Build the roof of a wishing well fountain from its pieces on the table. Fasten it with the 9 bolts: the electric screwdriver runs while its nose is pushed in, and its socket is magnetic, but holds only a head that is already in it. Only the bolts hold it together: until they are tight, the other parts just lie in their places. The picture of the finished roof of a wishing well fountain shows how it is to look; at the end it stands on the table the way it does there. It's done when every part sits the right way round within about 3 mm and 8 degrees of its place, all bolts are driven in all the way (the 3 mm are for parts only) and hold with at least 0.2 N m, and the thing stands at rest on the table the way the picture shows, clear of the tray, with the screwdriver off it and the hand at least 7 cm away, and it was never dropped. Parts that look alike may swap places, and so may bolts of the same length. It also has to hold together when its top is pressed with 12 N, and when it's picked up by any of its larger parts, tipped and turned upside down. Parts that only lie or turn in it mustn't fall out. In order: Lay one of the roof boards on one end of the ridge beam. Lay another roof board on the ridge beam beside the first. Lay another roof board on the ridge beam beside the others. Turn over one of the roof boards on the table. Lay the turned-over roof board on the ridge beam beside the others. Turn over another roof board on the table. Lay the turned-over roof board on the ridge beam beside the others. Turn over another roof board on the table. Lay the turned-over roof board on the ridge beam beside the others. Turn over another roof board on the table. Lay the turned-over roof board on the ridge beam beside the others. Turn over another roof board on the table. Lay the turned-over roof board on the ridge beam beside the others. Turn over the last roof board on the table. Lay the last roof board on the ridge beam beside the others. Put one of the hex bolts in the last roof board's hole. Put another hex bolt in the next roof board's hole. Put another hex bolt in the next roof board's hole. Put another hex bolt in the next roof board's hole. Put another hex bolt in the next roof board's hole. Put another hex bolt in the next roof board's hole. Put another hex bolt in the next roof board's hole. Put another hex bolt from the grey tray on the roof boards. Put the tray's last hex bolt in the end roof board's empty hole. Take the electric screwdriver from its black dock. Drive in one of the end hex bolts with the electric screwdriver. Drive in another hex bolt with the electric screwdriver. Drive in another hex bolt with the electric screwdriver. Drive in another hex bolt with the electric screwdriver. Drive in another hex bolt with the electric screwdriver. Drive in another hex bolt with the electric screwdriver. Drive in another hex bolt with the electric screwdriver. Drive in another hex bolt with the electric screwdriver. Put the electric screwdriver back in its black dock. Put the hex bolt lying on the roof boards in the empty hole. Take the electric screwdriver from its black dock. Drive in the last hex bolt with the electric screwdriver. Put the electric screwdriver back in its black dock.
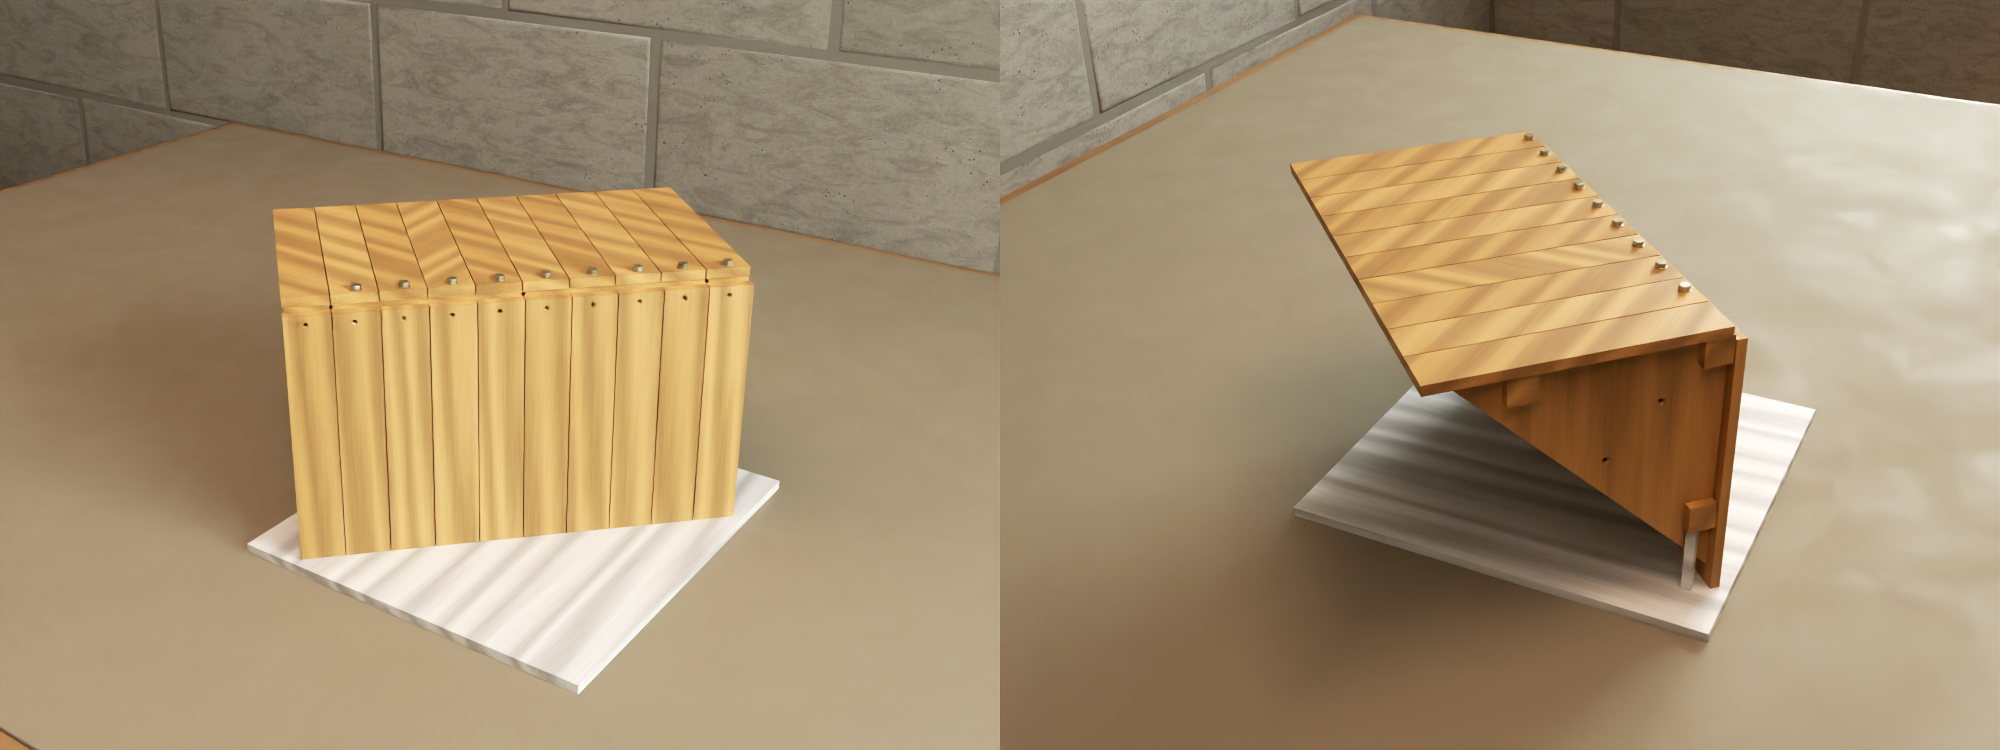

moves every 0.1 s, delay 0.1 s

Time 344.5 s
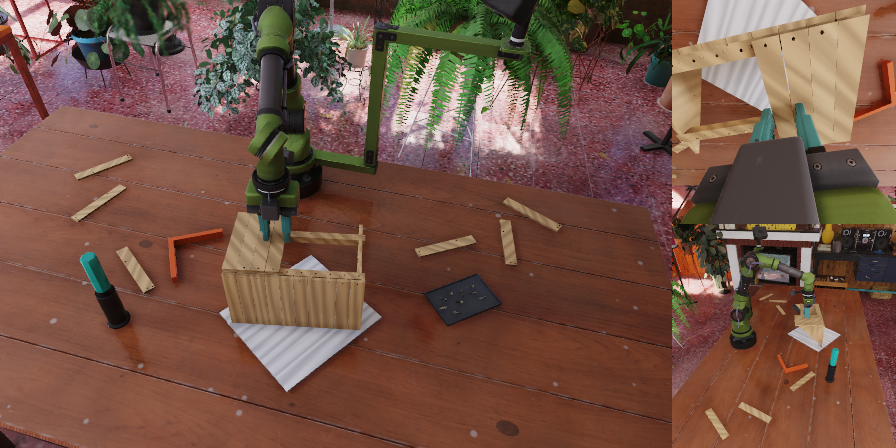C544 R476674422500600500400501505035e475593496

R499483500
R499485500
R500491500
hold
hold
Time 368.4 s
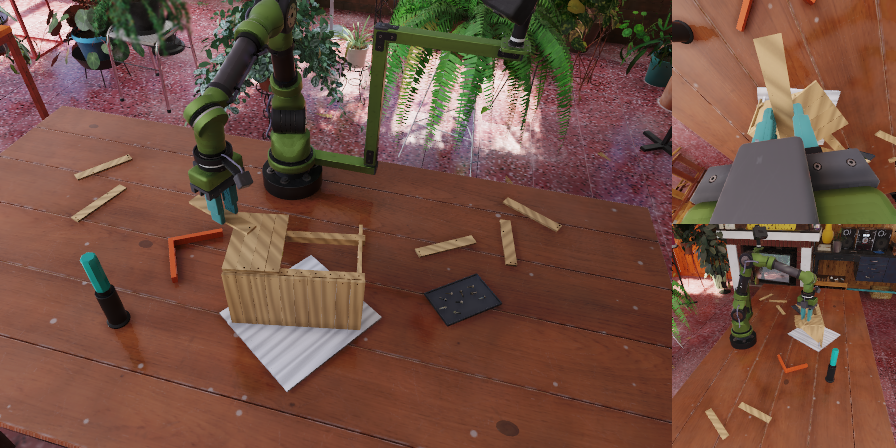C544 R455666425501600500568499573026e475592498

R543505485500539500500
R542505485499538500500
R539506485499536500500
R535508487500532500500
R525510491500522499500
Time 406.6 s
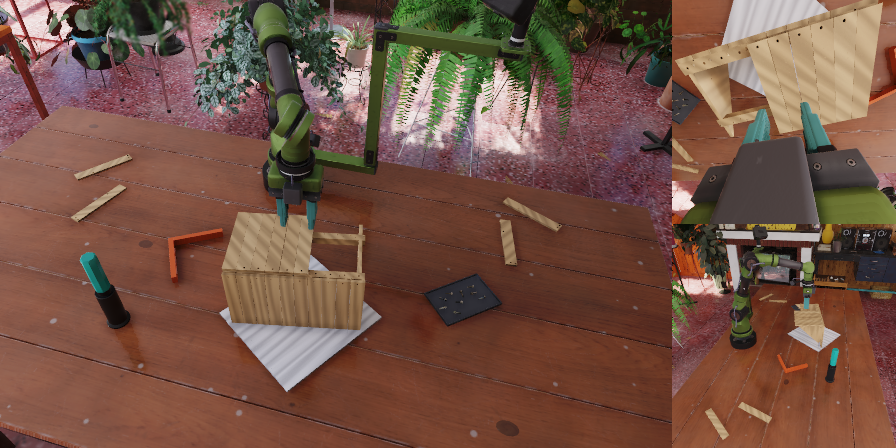C544 R483664422500600500402500520044e470592498

R452501514500530500500
R451503513500532500500
R450504514500532500500
R451504515500532500500
R451506516500532500500
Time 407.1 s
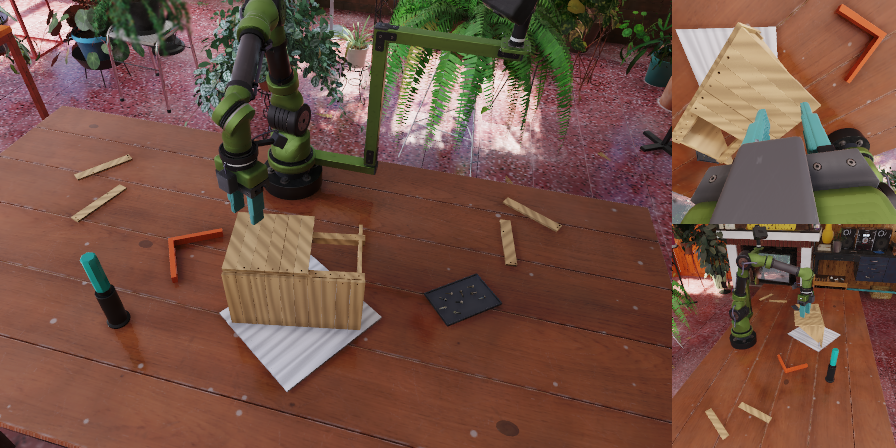C544 R456665429500600500430500571044e468591504

R450507518500532500500
R451508521500532500500
R454510524500532500500
R457512526500532500500
R459513528500532500500
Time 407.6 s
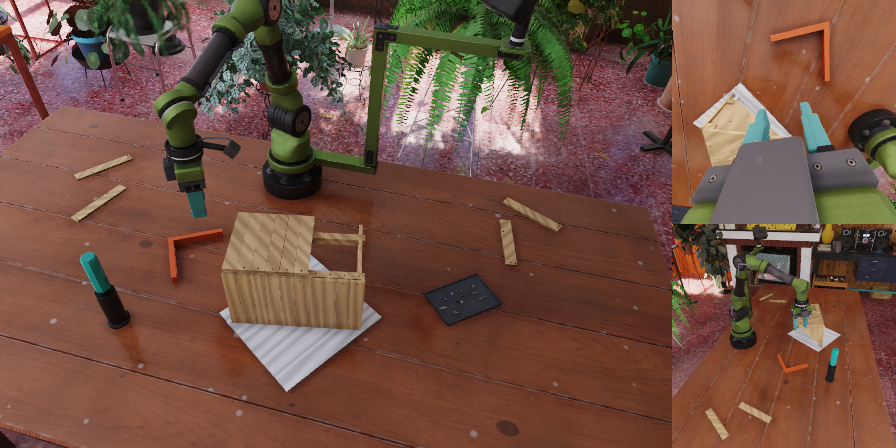C544 R430670439501600500484501599044e464591505

R460513531500532500500
R460512532500532501500
R461513532500532501500
R462513531500532500500
R463514531500532500500
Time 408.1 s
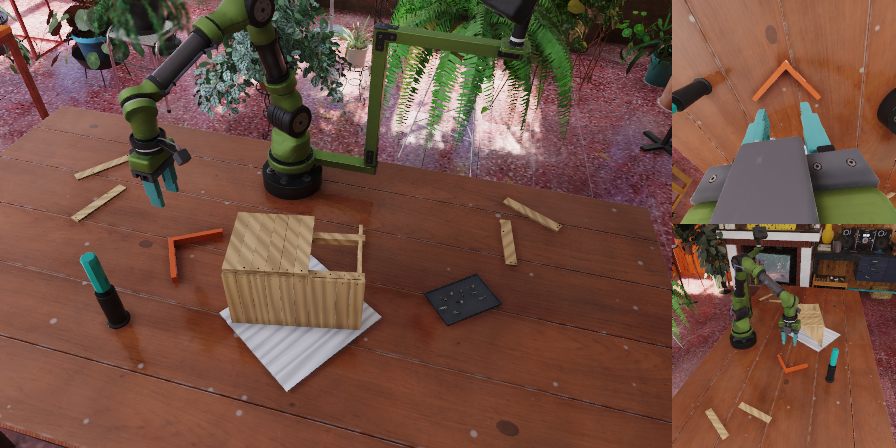C544 R408678455501600499544500590044e459592506

R462515532500531500500
R462515533500531500500
R462515533500532501500
R463516533500532501500e477508499
R463517533500531500500
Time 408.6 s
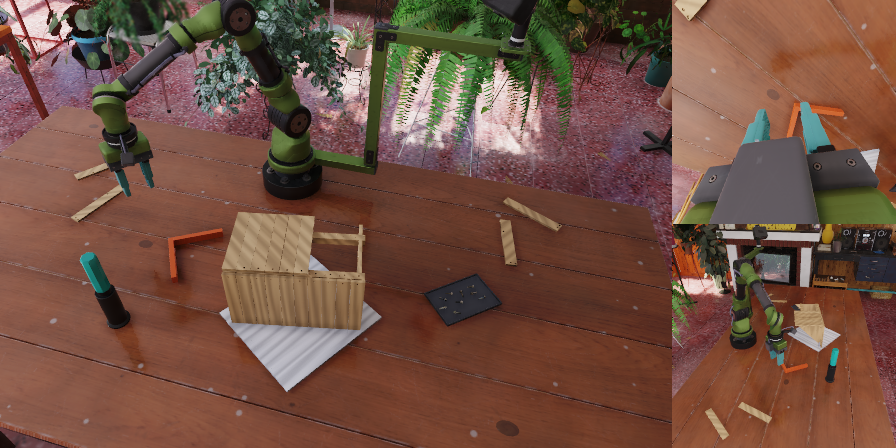C544 R386686471500600499587500549044e449595504

R464518533500531500500
R463518533500531500500
R463518533500532500500
R464517533500532501500
R465518531500530501500
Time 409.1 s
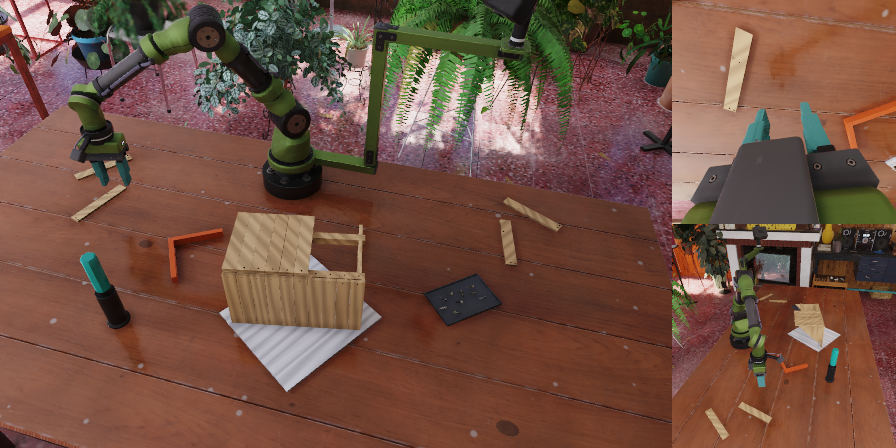C544 R365696488501600499600499491044e433604501

R467519529500528500500
R470519526500526500500
R475519522500522501500
R484519514501514501500
R493518506501506501500
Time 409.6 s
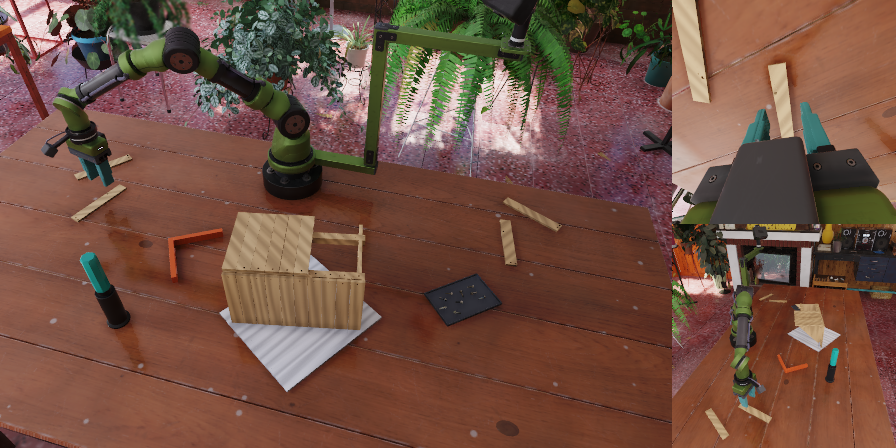C544 R350706500501600499587499450044e420616501

R498511501
R500503500500500500500
hold
R500500500
hold
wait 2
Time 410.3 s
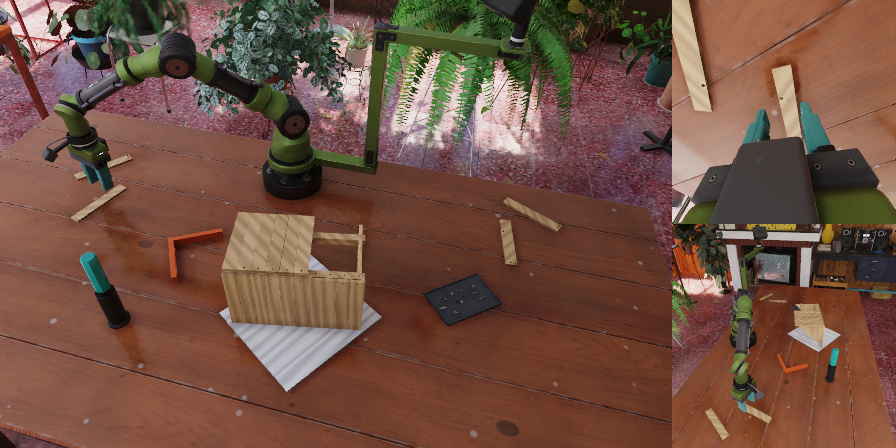C544 R349709500500600500586500449044e419617501

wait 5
R501500501500500500497
R506505507
R512510514500500500504
R517515519
R518518521
R513518516e499500502
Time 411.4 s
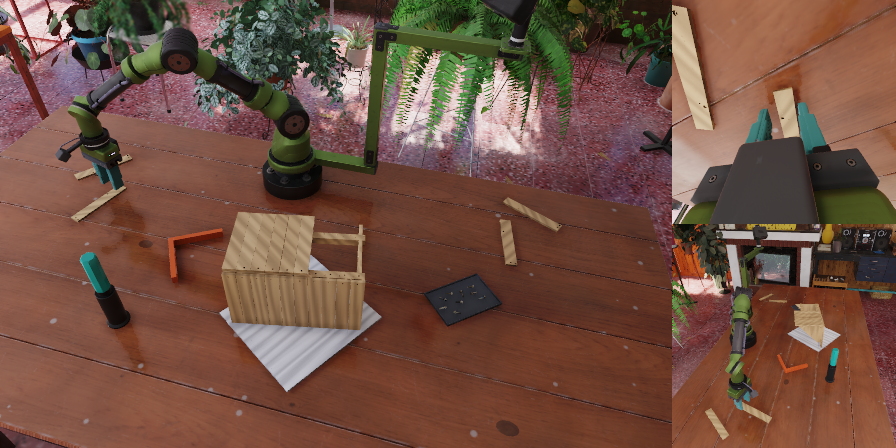C544 R356716509500600500586500449038e420615503

R508516509
R504510503
R501504501
hold
R500499500500500500487
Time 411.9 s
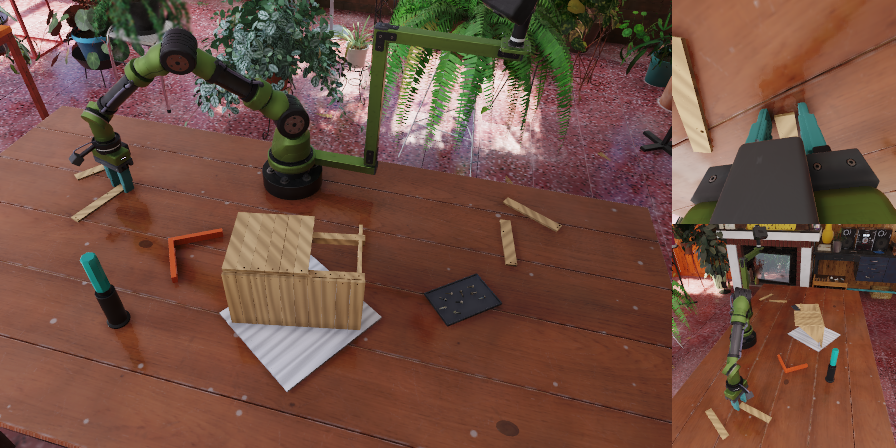C544 R357720511500600500586500449038e419616503

R500499500
hold
hold
hold
hold
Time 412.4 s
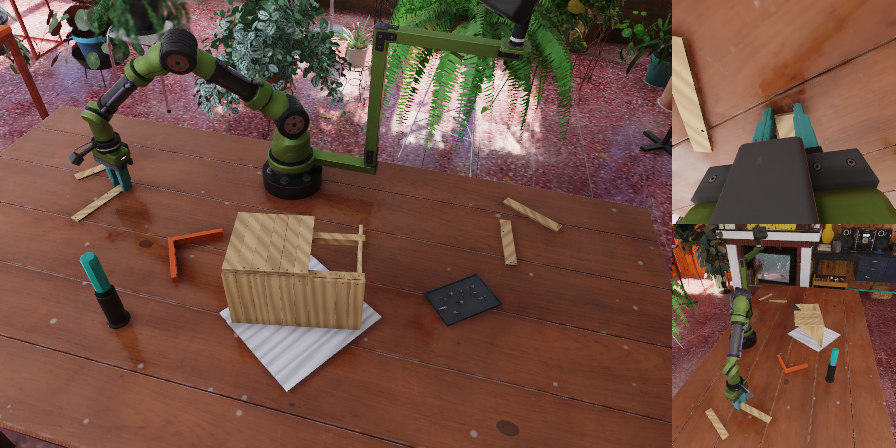C544 R357719511500600500586500449027e419616503

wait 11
R500492500502500499500
R500480500505499497500
R501467500511497494500
R503457501519493489500
R504453501526489487500
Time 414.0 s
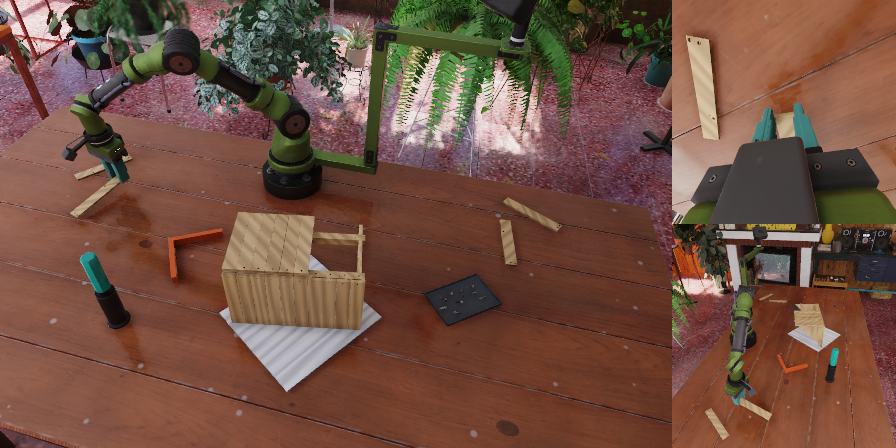C544 R358706511508598517589501454027e423615497

R505455500530486487500
R506459500532485488500
R507464500533484489500
R508468499534482490500
R508472498534481492500
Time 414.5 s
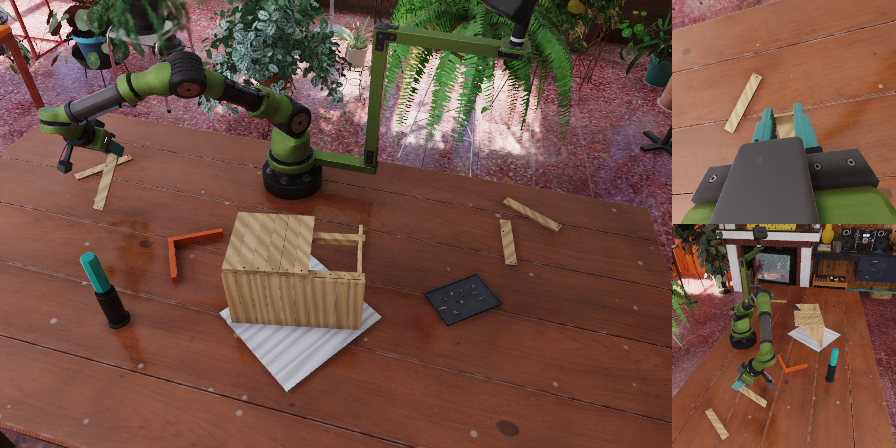C544 R362685511510569572598503483027e429620480

R508476498534481495500
R508480499534481497500
R509486498533481499500e527513468
R509493496533480501500
R510502488528483503500
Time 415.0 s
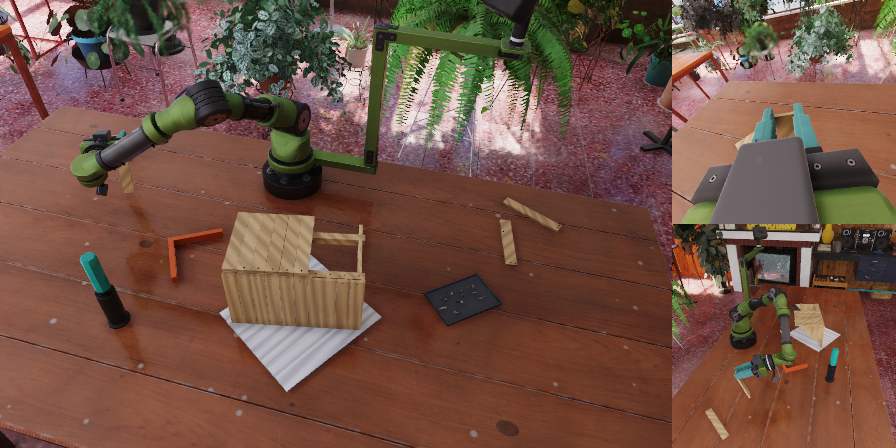C544 R366676511479513597598502521027e444627462

R511509477520488503500
R512513470512494502500
R512512466
R511512465495500498500
R511513465486500496500
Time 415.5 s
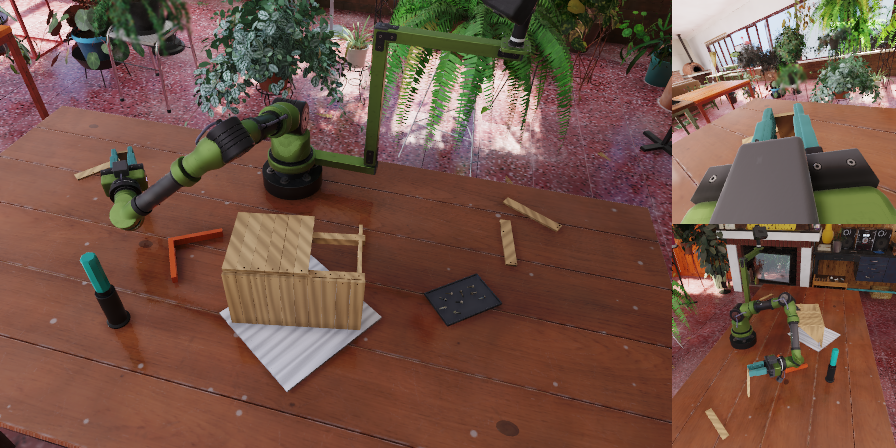C544 R374682493467498594594500533027e454638453

R511518466477501493500
R510522467469501491500
R509525469465500489500e493461526
R507528472463500489500
R506530476462500489500
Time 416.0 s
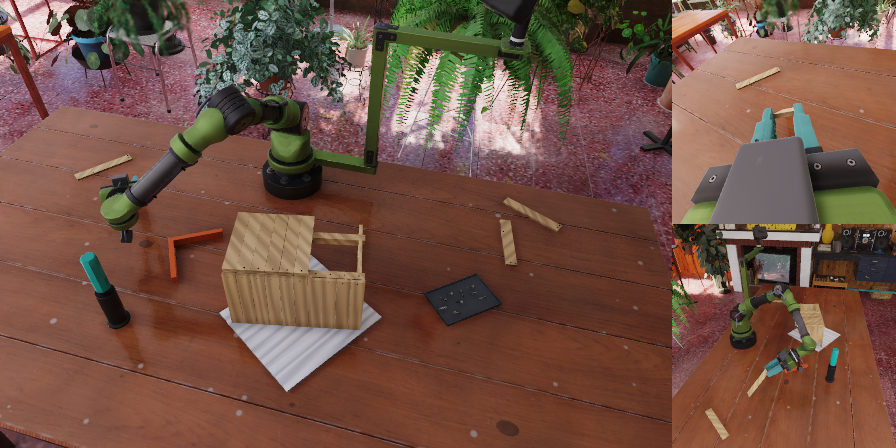C544 R379693478472550582594500533027e452621463

R506532479462500489500
R506534482462500489500
R506536484462501488500
R505535488464501489500
R502532491467500491500
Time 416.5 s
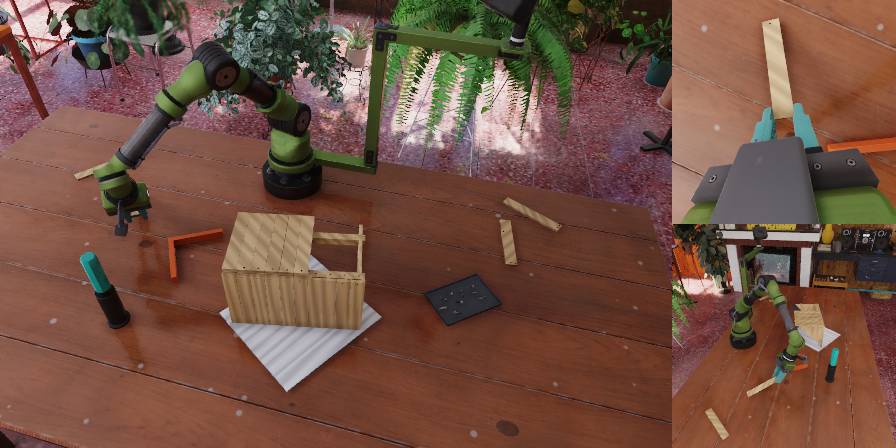C544 R383711468490595531595499533027e442609480

R500525494473500493500
R500517497479500494511
R500510500487500496500
hold
hold
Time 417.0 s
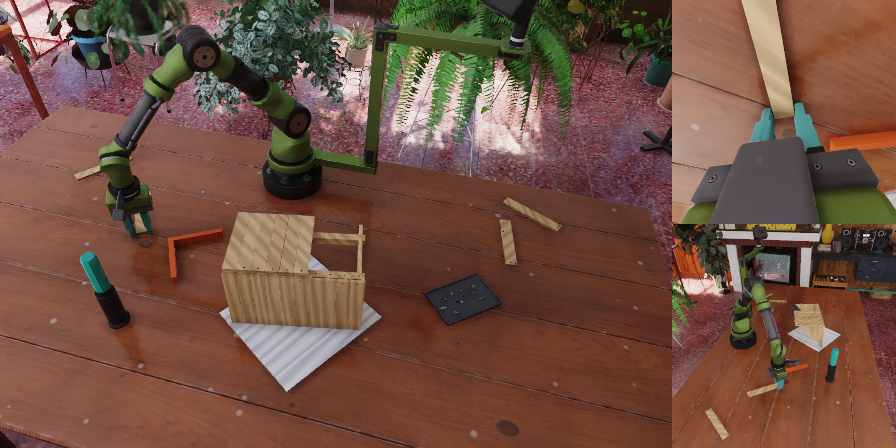C544 R383720466501600500594500533038e433608491

R500500500
R499494501
R499485503500500500503
R497480510
R494480520
